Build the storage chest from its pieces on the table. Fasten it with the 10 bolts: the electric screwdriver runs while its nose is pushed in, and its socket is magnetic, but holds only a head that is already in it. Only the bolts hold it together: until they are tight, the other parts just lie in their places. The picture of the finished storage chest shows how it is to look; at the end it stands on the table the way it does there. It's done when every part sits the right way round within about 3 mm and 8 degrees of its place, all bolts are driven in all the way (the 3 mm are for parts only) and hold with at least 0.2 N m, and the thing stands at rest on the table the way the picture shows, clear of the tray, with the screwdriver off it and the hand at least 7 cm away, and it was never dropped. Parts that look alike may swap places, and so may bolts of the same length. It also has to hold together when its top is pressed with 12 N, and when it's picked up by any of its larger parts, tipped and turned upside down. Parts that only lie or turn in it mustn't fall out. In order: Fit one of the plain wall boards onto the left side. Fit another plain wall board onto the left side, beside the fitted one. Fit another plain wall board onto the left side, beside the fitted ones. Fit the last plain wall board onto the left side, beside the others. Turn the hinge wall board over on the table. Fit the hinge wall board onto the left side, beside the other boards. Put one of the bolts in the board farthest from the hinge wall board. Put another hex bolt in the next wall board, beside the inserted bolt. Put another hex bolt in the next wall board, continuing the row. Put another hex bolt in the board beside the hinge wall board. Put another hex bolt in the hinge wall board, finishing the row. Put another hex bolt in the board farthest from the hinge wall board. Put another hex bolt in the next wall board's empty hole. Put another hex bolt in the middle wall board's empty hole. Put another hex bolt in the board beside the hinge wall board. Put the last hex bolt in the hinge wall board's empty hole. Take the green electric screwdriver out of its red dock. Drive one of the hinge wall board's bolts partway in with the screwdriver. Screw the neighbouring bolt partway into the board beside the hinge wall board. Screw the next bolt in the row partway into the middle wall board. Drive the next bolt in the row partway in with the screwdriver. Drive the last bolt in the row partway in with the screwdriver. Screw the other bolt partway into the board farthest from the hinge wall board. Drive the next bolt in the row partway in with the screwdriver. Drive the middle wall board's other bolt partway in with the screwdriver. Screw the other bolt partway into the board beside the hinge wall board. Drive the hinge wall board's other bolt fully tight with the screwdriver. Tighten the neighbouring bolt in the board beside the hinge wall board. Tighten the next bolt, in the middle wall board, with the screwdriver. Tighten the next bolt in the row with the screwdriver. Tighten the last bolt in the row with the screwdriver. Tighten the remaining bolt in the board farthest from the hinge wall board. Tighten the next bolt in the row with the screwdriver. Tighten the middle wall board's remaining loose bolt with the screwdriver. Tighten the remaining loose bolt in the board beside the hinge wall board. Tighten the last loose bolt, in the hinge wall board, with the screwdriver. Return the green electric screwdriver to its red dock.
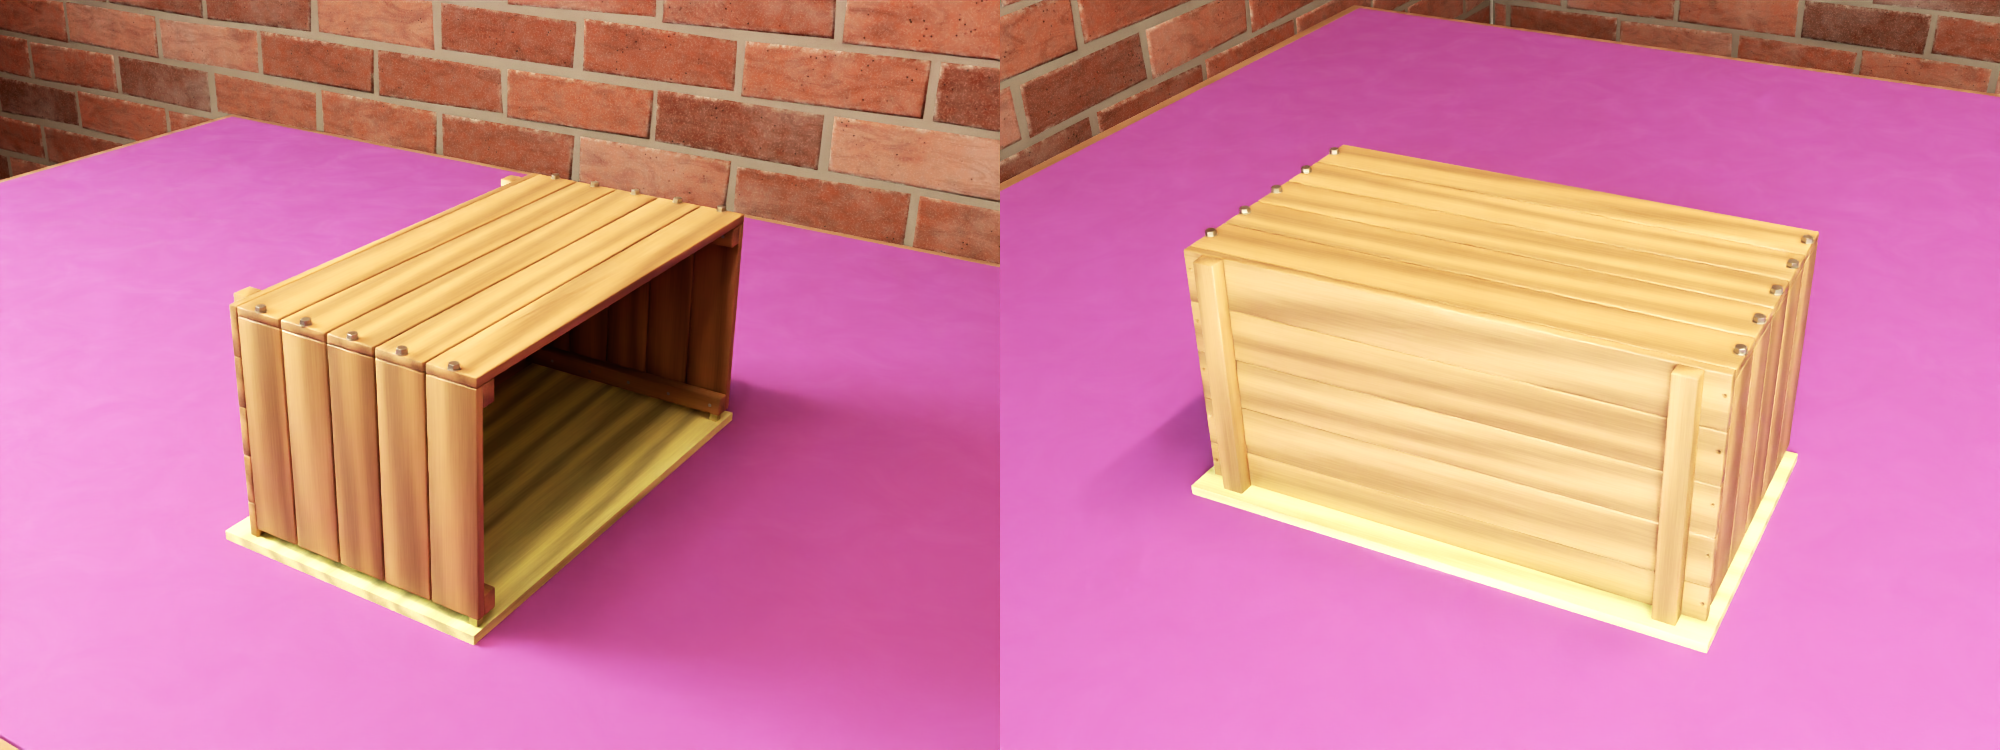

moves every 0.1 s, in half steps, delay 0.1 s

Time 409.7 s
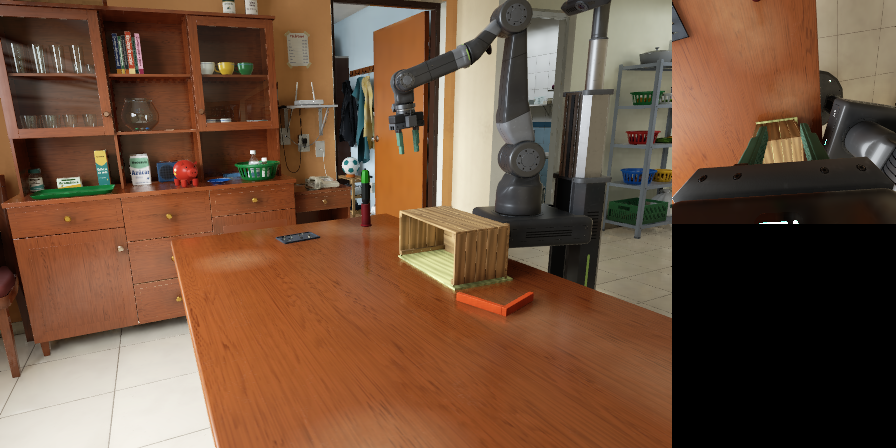C513 R567533633510599502594489533046e640432616

B513475500
B518466500
B522459500
B525452499
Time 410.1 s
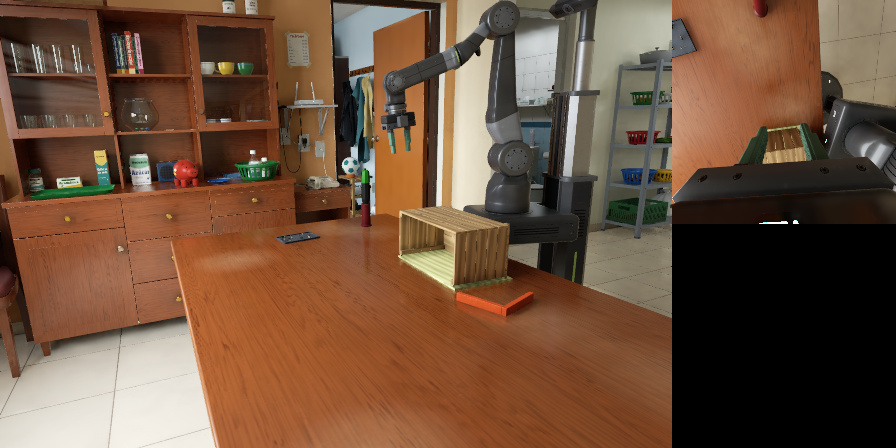C513 R558533647510599502594489533046e632432629

B527447499
B529444499
B530443500
B530442500
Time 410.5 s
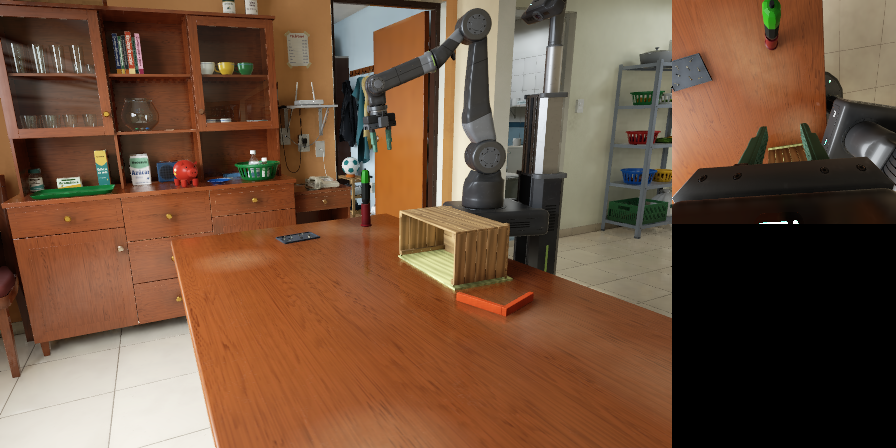C513 R541533674511599502594489533046e617432652

B529444499
B527448499
B525453500
B521459500
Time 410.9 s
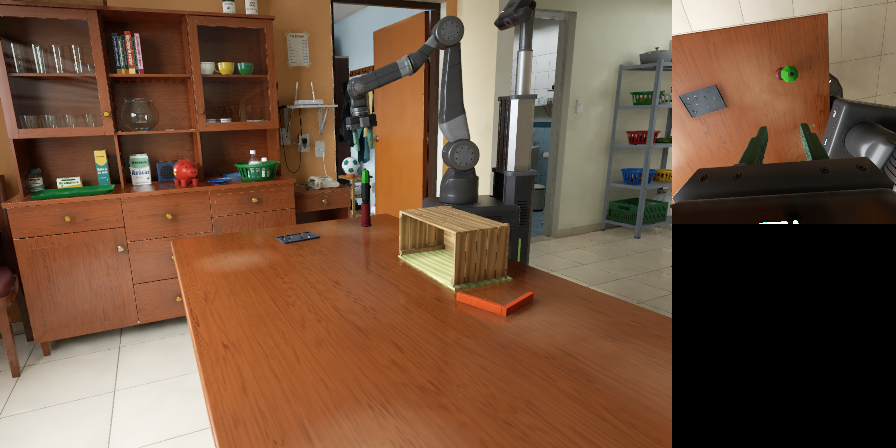C513 R529533693511599502594489533046e603432674

B517467499
B513476499
B508485500
hold
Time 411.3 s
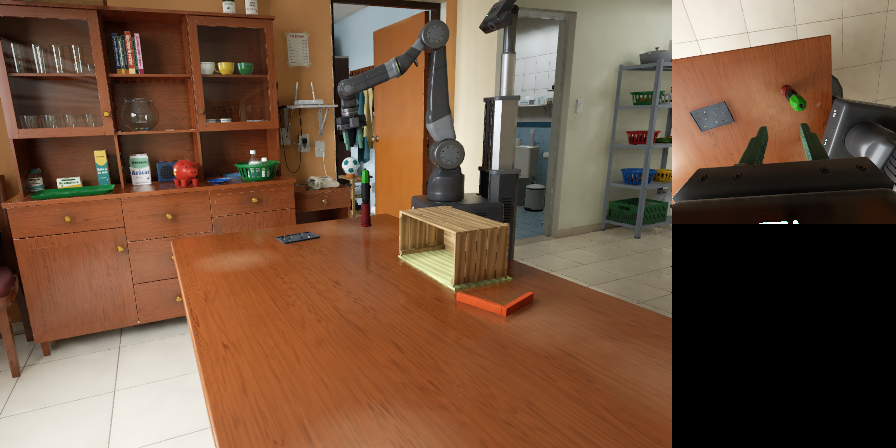C513 R522534704511599502594489532046e596432685

hold
hold
hold
hold
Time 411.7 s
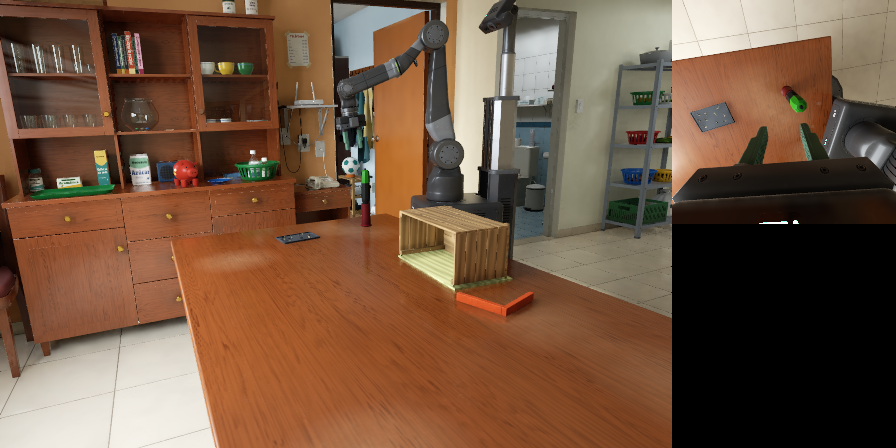C513 R522533704511599502594489532046e596432685

hold
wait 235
R500496500
R500490500500498500474
R496490504504492499500
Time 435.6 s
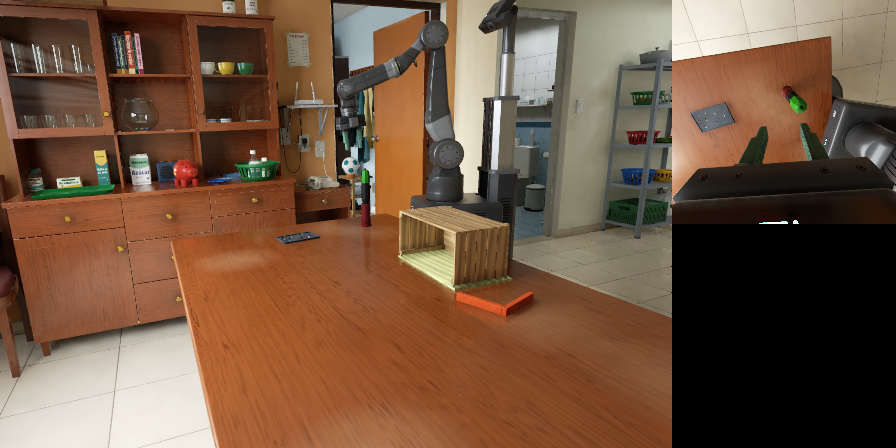C513 R522532704511599502594489533046e596432685

R490496510510482496500
R480512517516468490500
R470526521520454486500
R462536521524444482500
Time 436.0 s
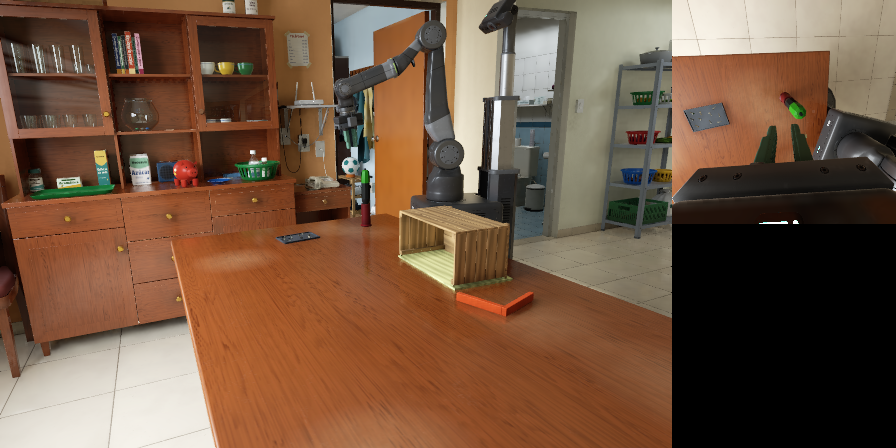C513 R519534707514598513585481548020e588433684

R460540520525440480500
R460542514524440479500
R460542511521440479500
R458540506520440477500
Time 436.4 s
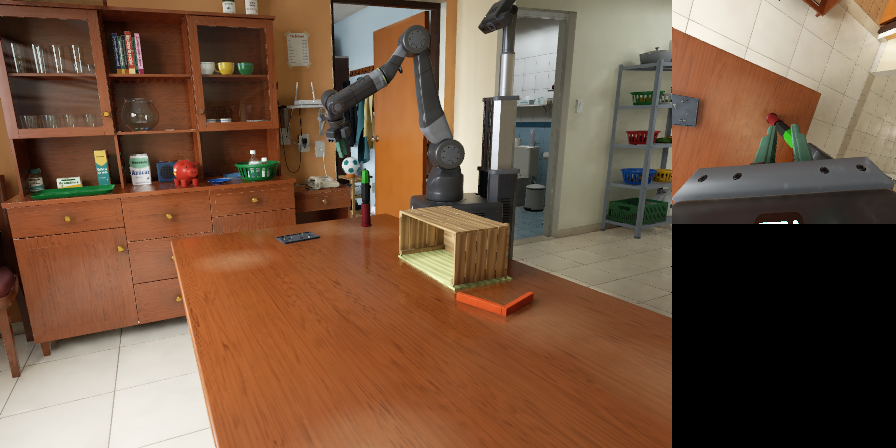C513 R510543711518591538552458575020e572438681

R455538500521440476500
R453538496520440474500
R455538492518440473500
R458540486518440470500
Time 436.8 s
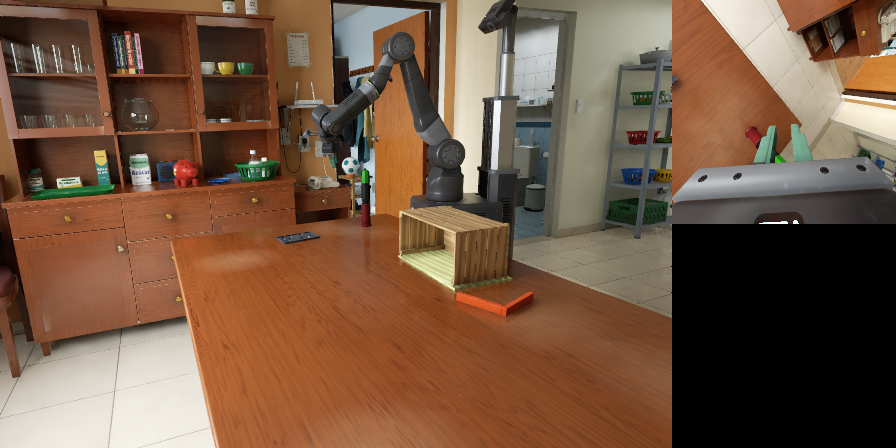C513 R498553710511579561498439579020e559445675

R458544480518440470500
R455546475518442470500
R456548473518442470500
R459550468517442469500
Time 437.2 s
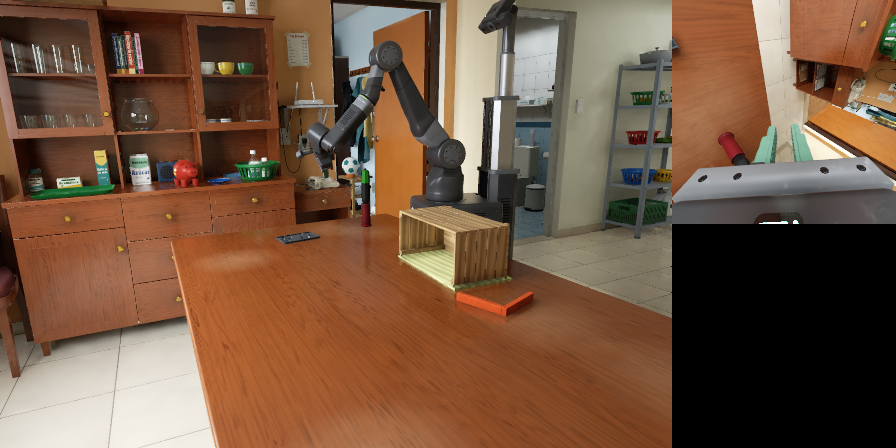C513 R489562706500569572456435562020e547454667

R462552462518444467500
R463554458518444467500
R466558455518444465500
R473560451518444465500
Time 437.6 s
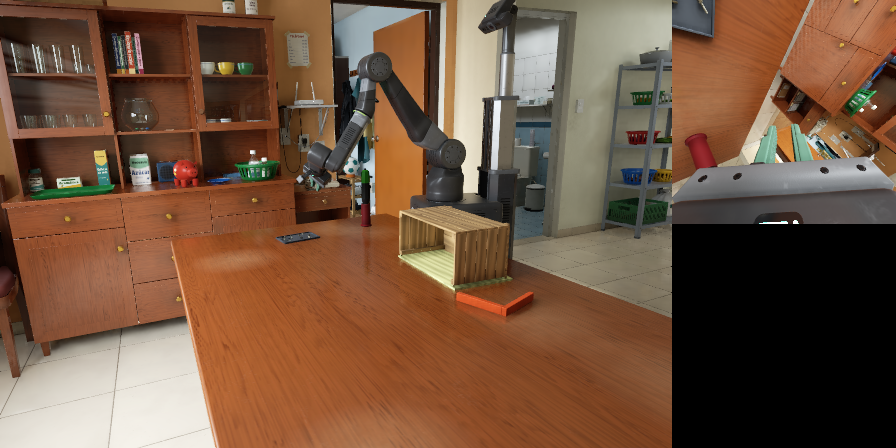C513 R480574697484560578420446526020e537464659

R477562446518444465500
R483564443518446465500
R487568439520446466500
R490570439520446466500
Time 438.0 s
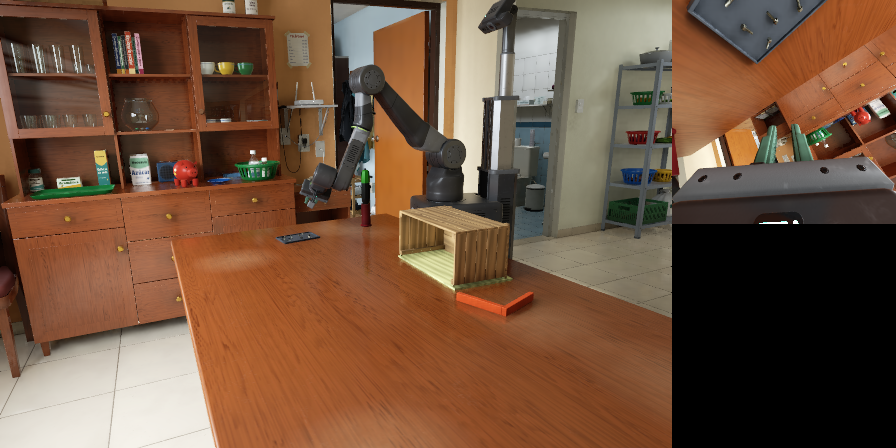C513 R475588684467555577406470481020e531476650

R494570443518450467500
R500566452515460473500
R503558466511470480500
R504542482506482489500
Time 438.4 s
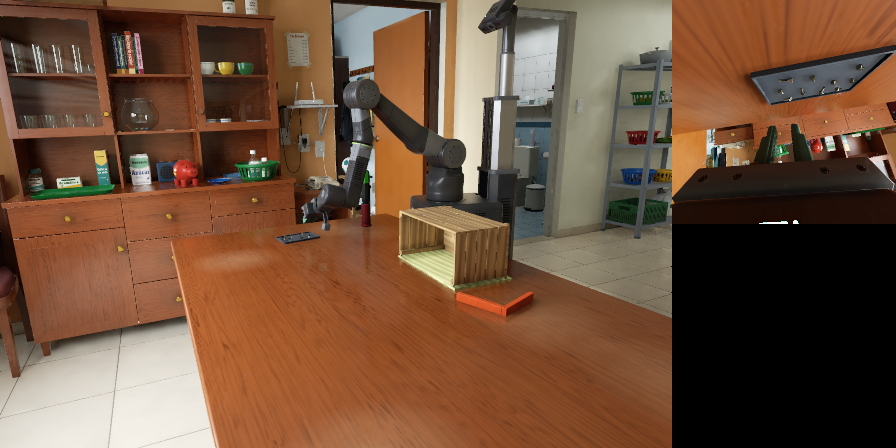C513 R474604672454554571415496448020e526487642

R504526493501492496500
R503512500
R501504501
hold
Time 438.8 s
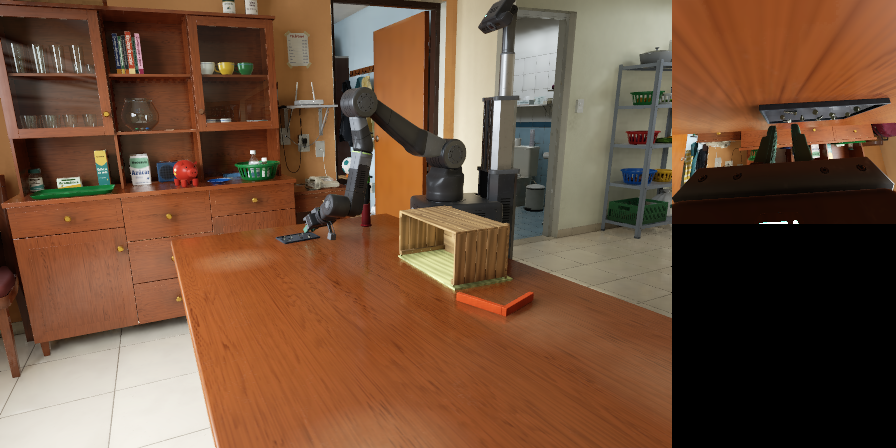C513 R474609671452554569418500443020e525490641

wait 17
R501498501500500500492
R501500501500498500500
R501502501500496500500
R503504503500492500500
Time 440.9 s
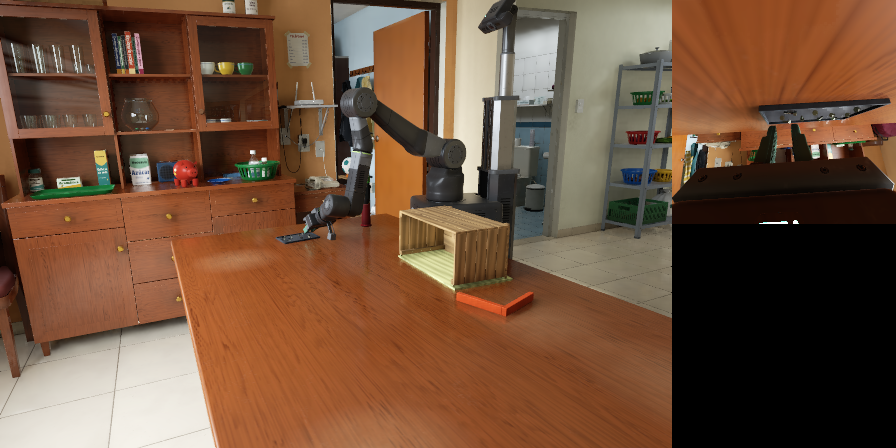C513 R474609671451554568419500442020e525490642

R503506503500490500500
R503508500
R503510500500496500500
R500508500
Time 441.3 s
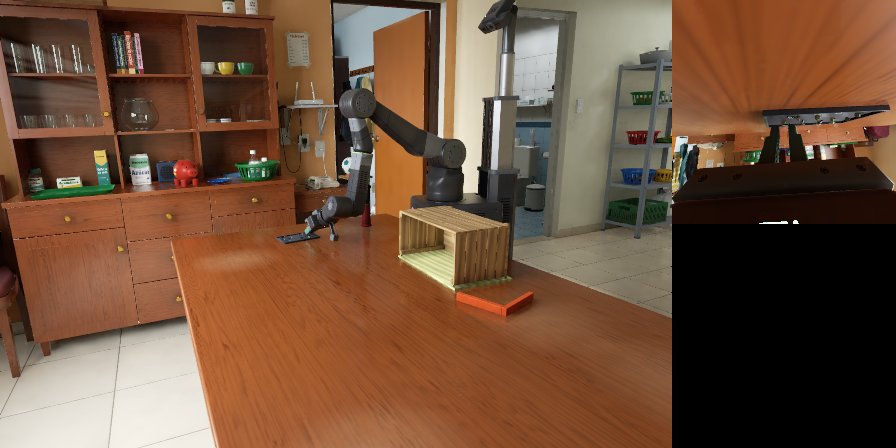C513 R474611670448554566422500438012e524492643

R501506501
R501504501
hold
hold
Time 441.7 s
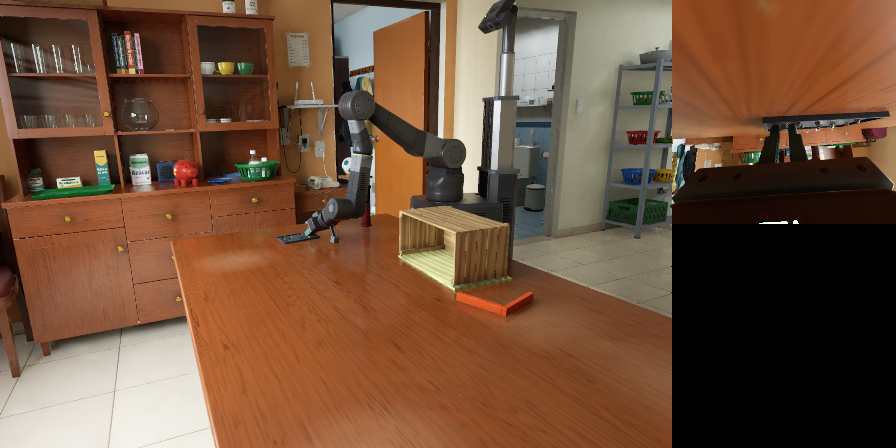C513 R474612670447554566422500437012e523493643

R501500501499500499488
hold
hold
hold
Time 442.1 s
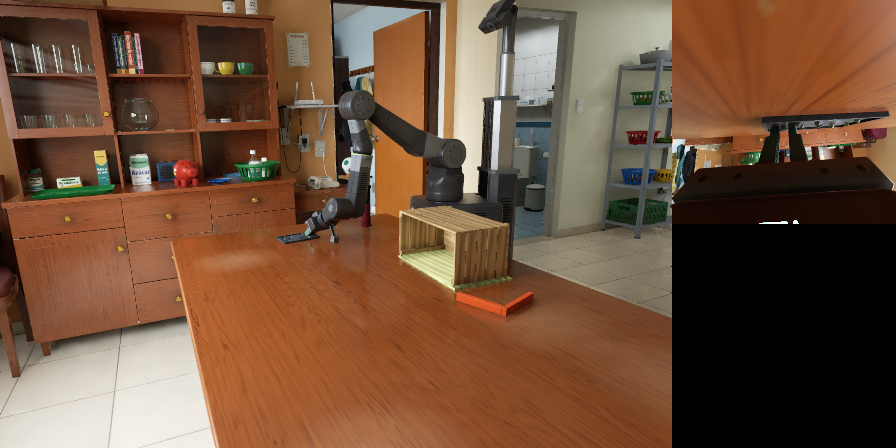C513 R474612670448555565422500437012e523492643

hold
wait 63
R501498501
R501492501
R504478499
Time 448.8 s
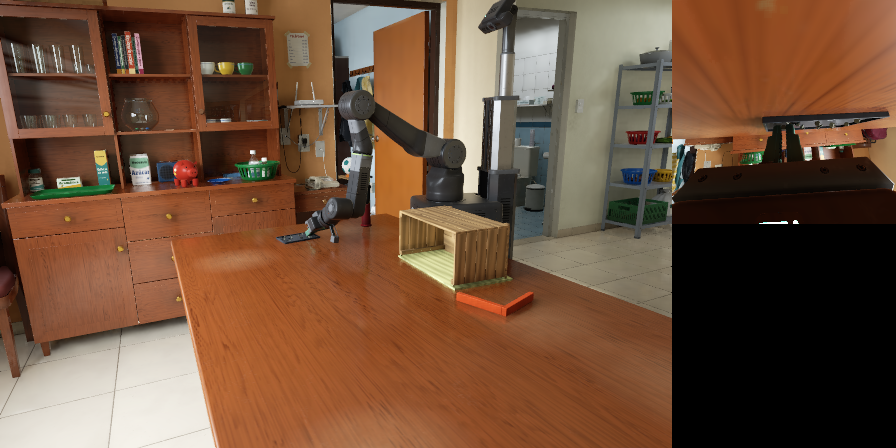C513 R474612670448555565422501437006e523492643

R508458491503500497500
R516440482506500491500
R527432470506500486500
R539428460506498480500
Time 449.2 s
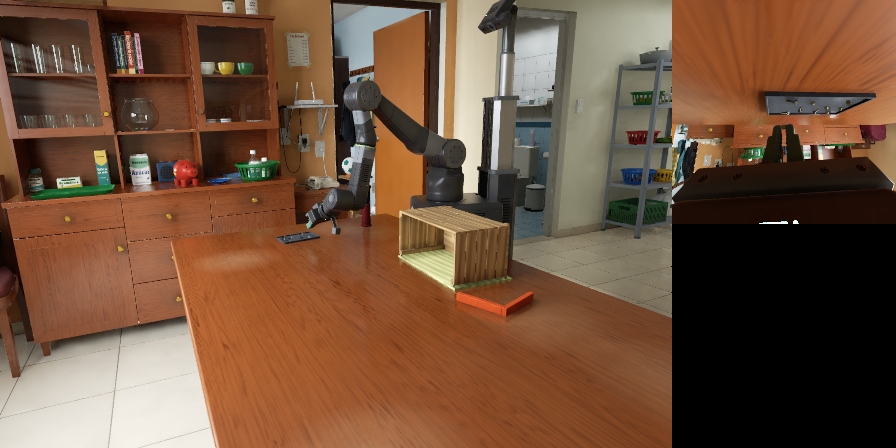C513 R477600666451556567423507437006e531481640

R549428453506496475500
R559434449501496470500
R569444447498494467500
R576454446497492466500
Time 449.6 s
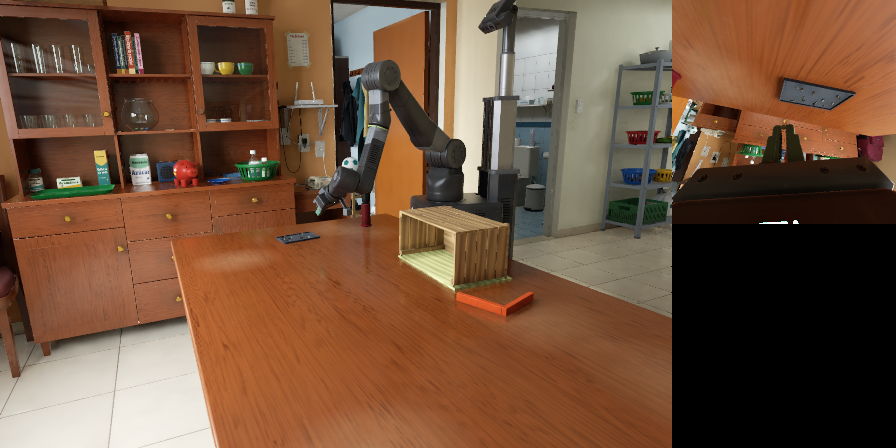C513 R492585653462566565430526433006e548467635

R579462446496490465500
R580468445491488463500
R583474447489486463500
R588478449489484463500
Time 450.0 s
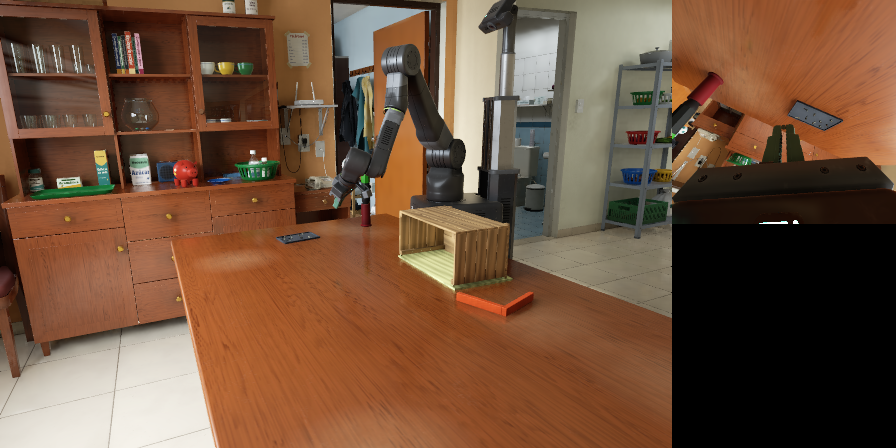C513 R508579643474577558444537426006e563456634

R589480447486482463500
R592482447486480463500
R595484447486480463500
R597488447483480463500
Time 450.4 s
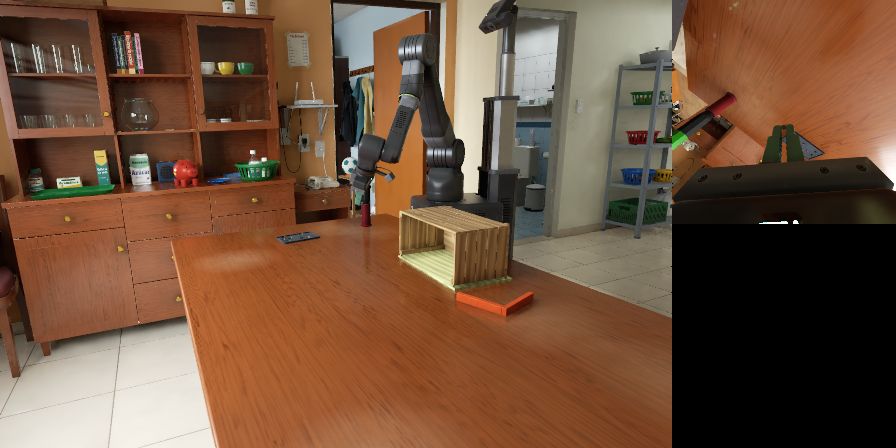C513 R528575631488587547468541415006e576449636

R597490450482478465500
R597488453482476465500
R596486454480476466500
R596486457477474466500
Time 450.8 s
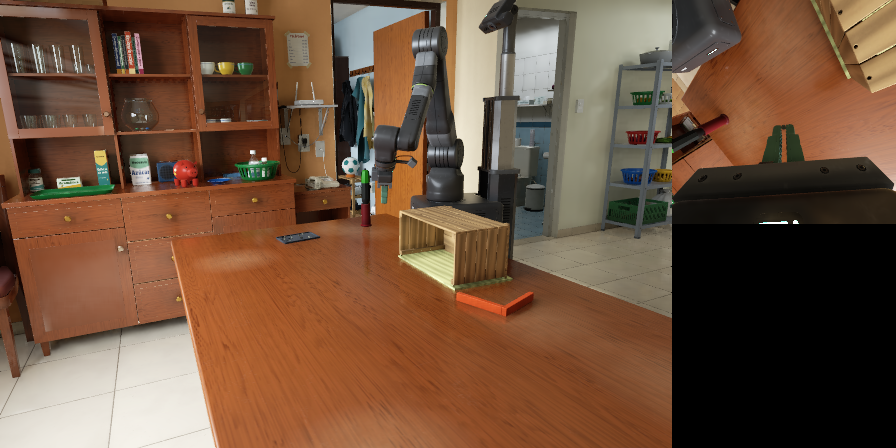C513 R549573619504594534494534406006e586444640

R599484460477474466500
R602482463479474468500
R603480464477474469500
R596484469477476472500
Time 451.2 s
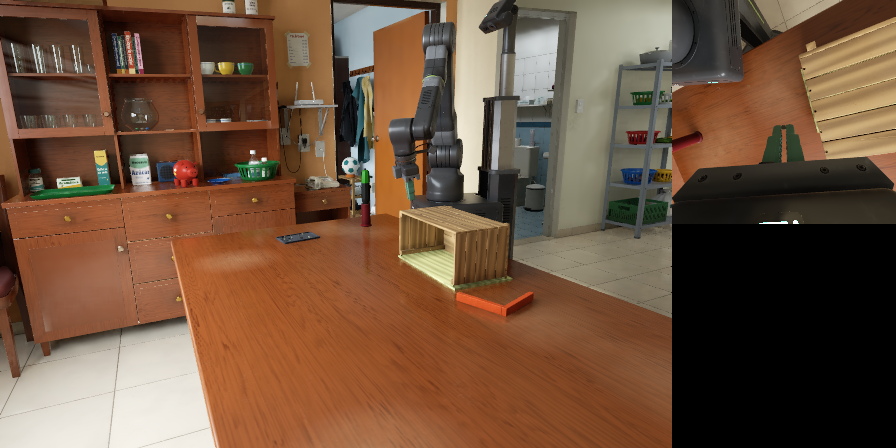C513 R572569611521596520520516403006e595440645

R582492474480480475500
R561502481486484480500
R537512489490490487500
R518518496494496494500
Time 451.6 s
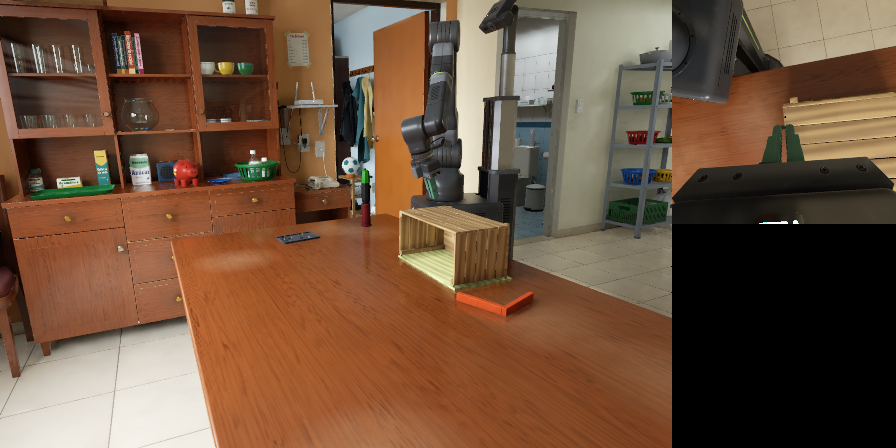C513 R586569606533594513533501406006e598440645

R506516500
R500510503
R499504501500500500500
R499500501
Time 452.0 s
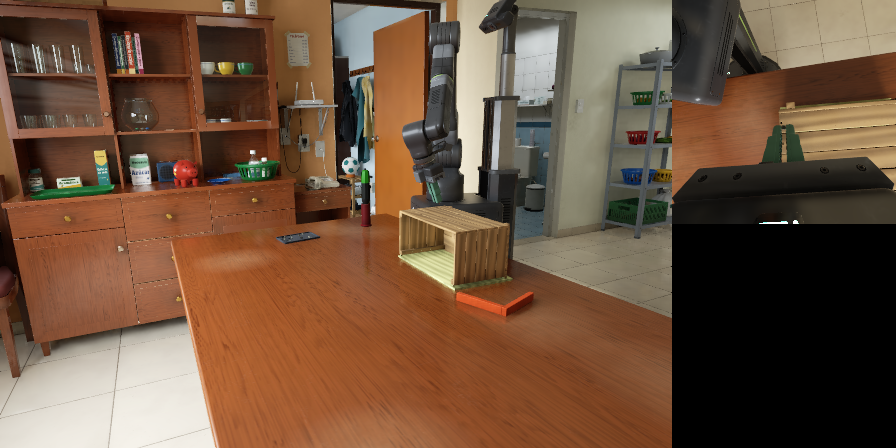C513 R586572606533594512534500406006e597441643

hold
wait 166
R501498504
R503496506
R504496507
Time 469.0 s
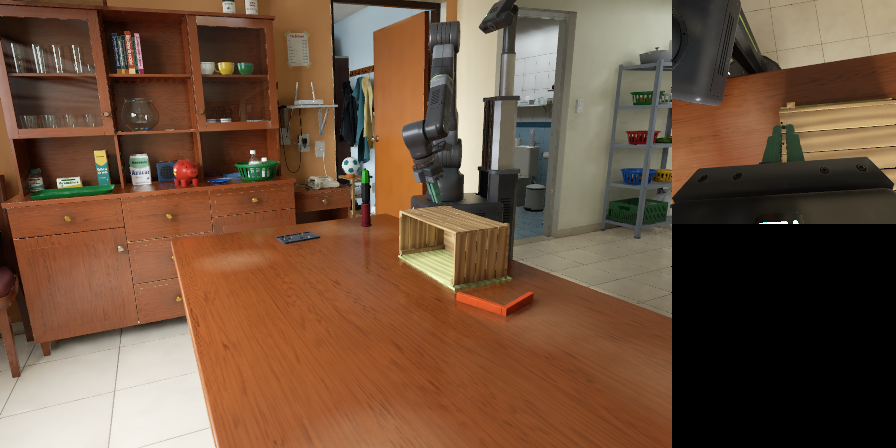C513 R587571606533594512534500406006e597440644

R504498510
R504498507
hold
R500500503
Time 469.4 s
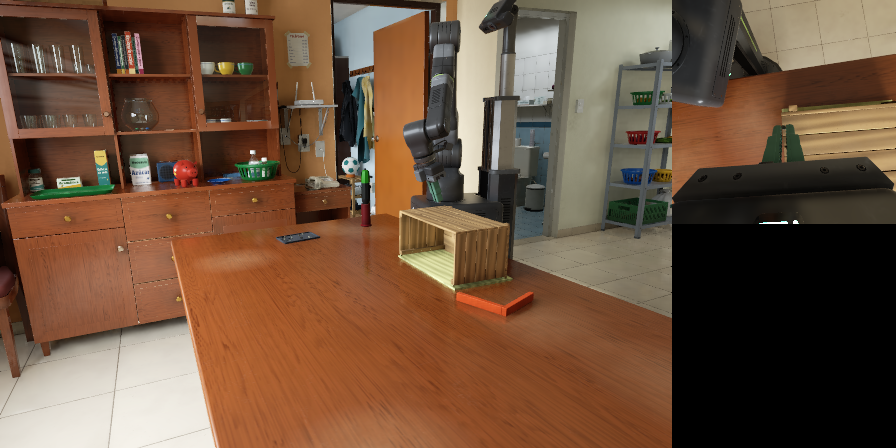C513 R587571607533594512534500406006e598440645

hold
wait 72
R501504501
R503508500
R501508501
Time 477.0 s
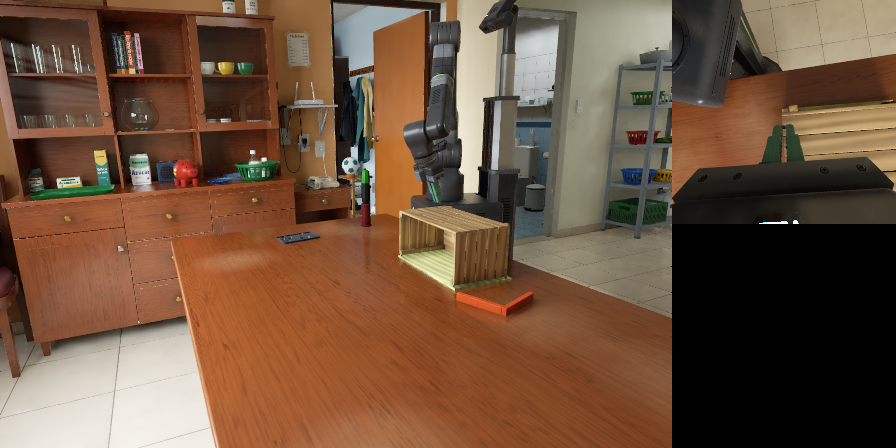C513 R587572607533594512534500406006e598440643

R500506503
hold
R499502501
hold
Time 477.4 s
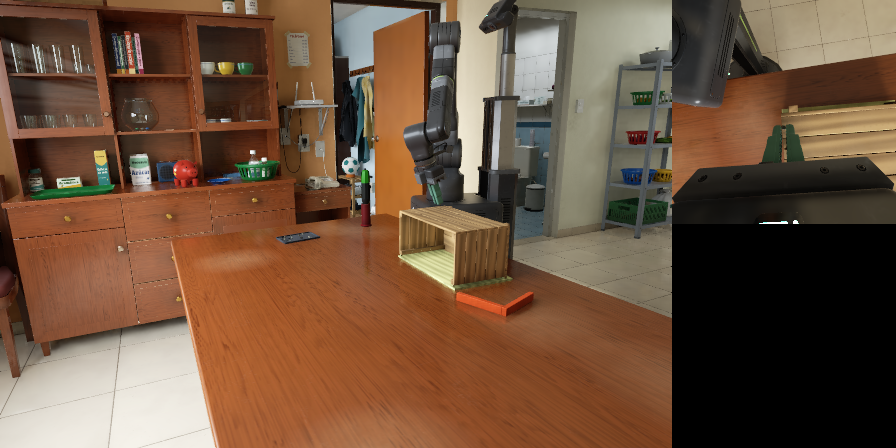C513 R588573607533594512534500406006e597441643

hold
R500500503
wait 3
R500502500
hold
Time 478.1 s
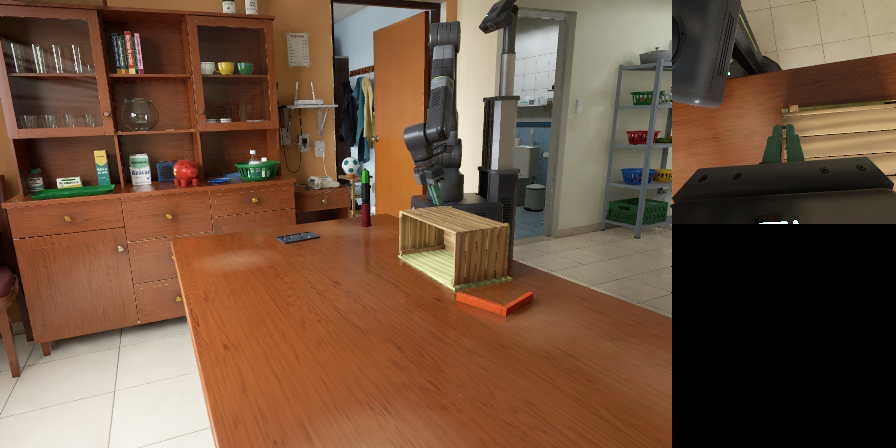C513 R587574607533594512534500406006e597441642

R500502503
hold
hold
hold
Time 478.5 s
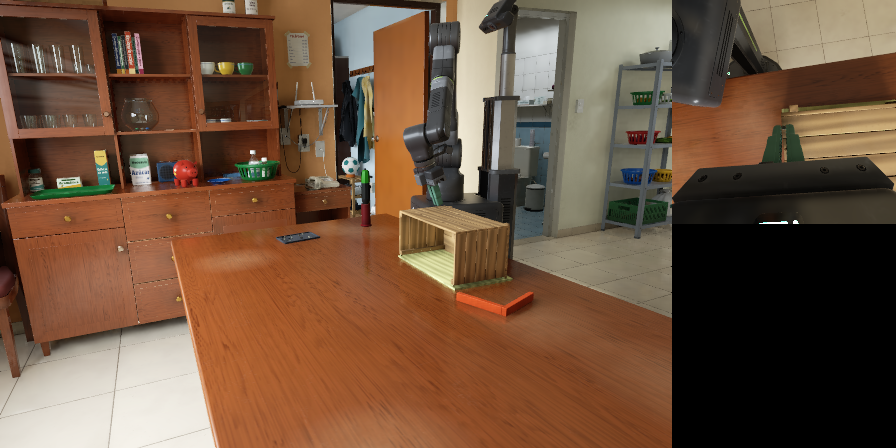C513 R587574607533594512534500406006e597441642

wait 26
R500502503
R500502503500500500514
R500502503
hold
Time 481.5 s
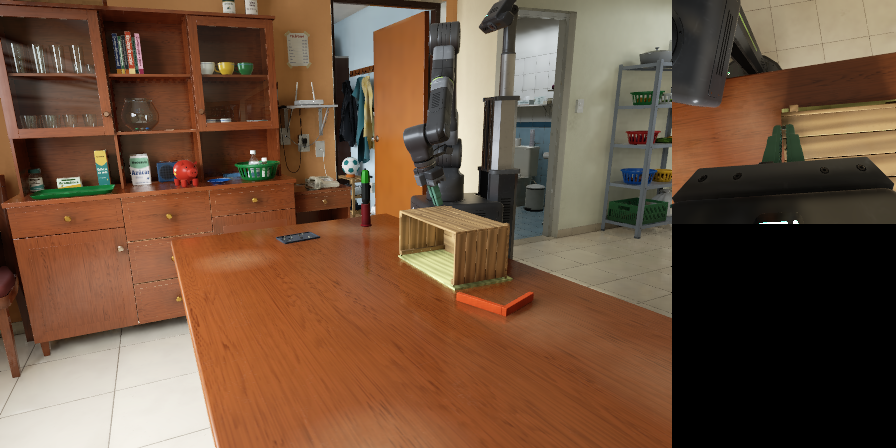C513 R587574607533594512534500406006e597441642

hold
hold
hold
hold
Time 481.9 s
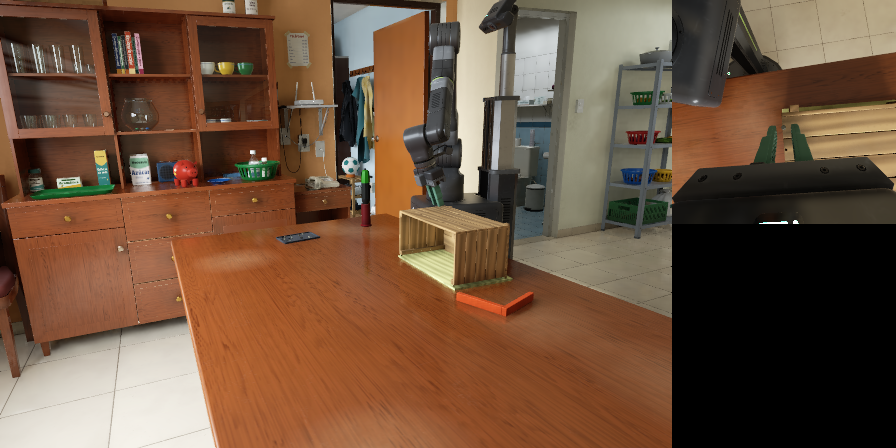C513 R587575607533594512534500406020e597441642

hold
hold
hold
hold
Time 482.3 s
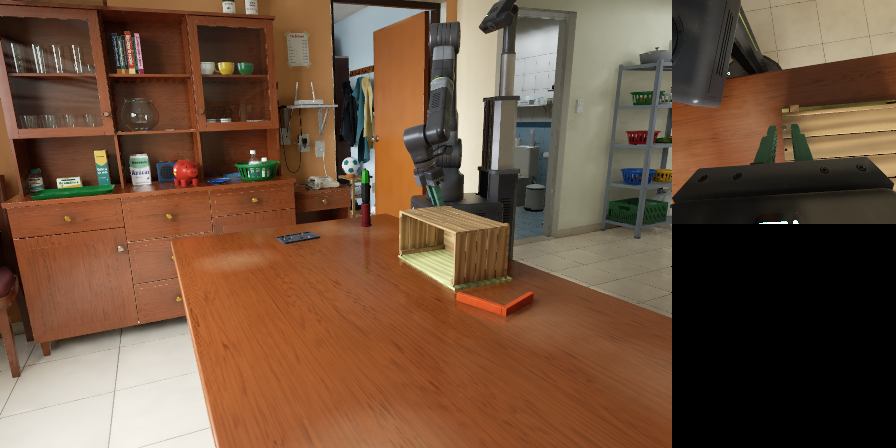C513 R587575607533594512534500406020e597441642

hold
hold
hold
hold
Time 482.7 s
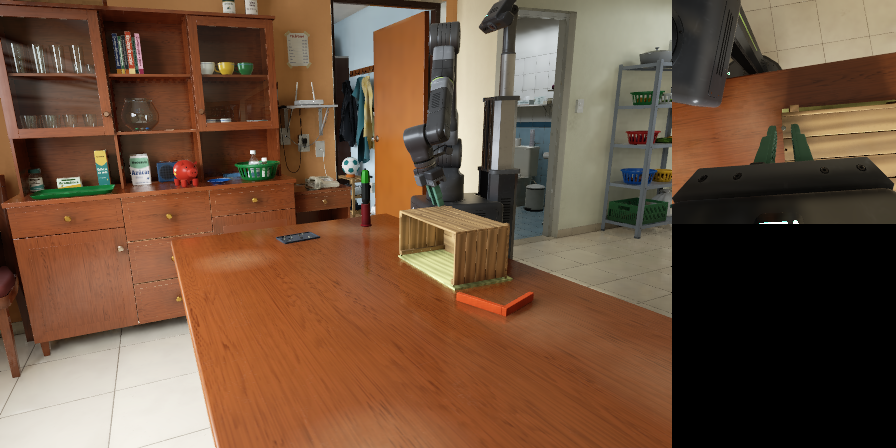C513 R587575607533594512534500406020e597441642

hold
hold
hold
hold
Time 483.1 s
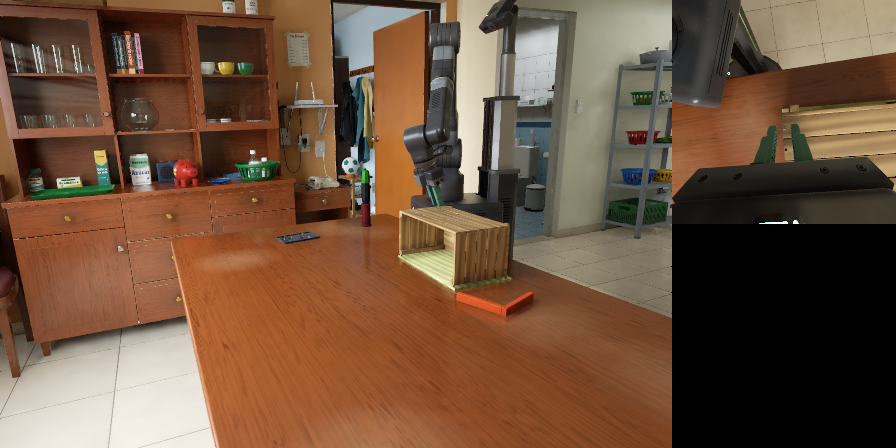C513 R587575607533594512534500406020e597441642

hold
hold
hold
hold
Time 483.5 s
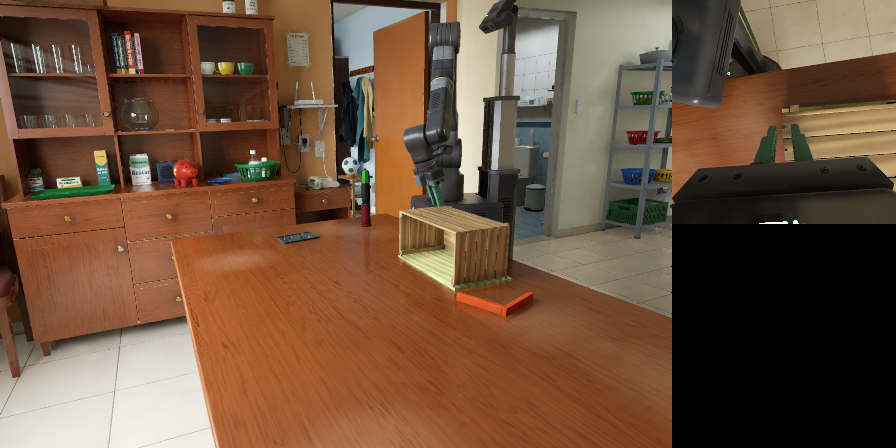C513 R587575607533594512534500406020e597441642

hold
hold
hold
hold
